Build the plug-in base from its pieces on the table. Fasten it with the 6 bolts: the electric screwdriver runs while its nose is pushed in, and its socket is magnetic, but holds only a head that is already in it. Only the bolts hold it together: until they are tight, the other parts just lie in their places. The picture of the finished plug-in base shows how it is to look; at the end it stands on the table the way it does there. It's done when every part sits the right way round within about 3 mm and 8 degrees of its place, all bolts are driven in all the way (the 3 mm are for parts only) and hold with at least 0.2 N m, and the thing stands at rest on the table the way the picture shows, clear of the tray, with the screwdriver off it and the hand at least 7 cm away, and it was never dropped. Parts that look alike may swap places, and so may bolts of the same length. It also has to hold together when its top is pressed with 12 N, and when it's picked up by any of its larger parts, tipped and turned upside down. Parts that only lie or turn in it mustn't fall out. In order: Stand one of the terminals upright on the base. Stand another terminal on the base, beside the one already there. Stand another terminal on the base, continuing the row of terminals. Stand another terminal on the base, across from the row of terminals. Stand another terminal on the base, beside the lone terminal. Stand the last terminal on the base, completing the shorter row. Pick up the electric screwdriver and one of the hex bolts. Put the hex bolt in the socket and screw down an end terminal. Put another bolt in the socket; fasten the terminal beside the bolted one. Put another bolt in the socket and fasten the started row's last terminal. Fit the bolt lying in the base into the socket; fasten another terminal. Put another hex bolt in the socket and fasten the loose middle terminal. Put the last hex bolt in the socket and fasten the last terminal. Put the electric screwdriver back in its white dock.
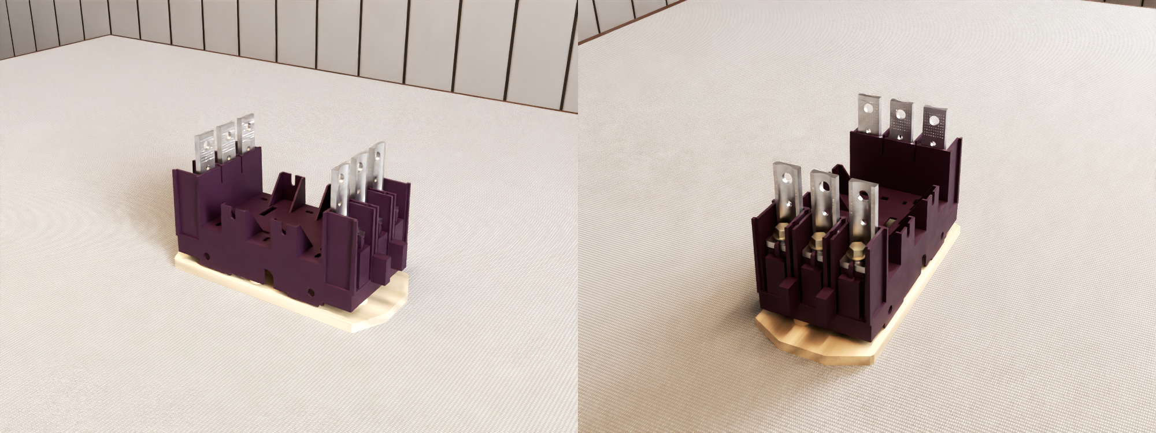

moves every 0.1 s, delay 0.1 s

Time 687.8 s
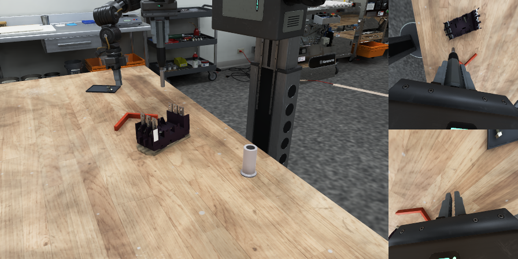C526 R410613604507599492520507598008e424525665 L469551527500600499404500471029e525467501

R474503545504516501500
R475502545504516502504
R476502545503516502500
R476504544503515502500
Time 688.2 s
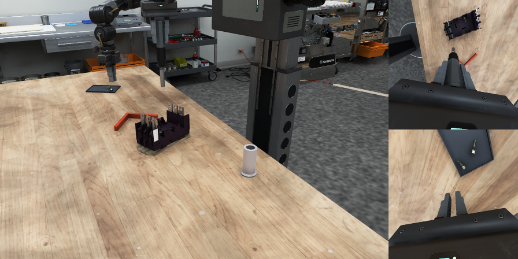C526 R399615623504600496543502590012e426524675 L469551527500600499404500471029e525467501

R478507540503514502500
R480510534503512502500
R484511526502510502500
R488511520501507501500
